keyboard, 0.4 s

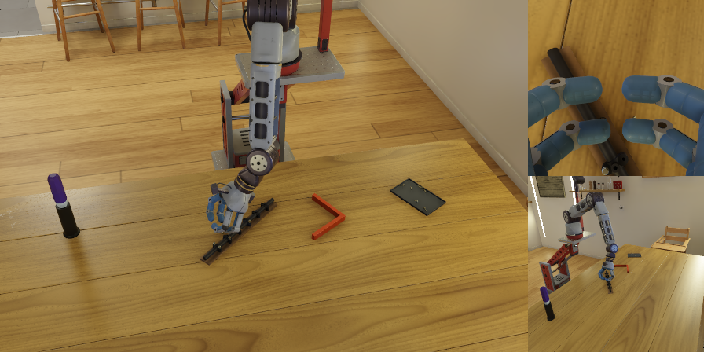R -130 1065 1044, -52 84 -16, -39 -6 92, 13, tips 18 -17 128, 18 12 127, -18 12 127, -18 -12 127. Base. Camera 1125, 0 64 76, 100 -1 0

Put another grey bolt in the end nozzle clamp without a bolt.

> a8 f7 w22 k2 e27 l9 z9 thumb 0 -5 3 index 0 11 6 middle 0 10 6 ring 0 -11 5
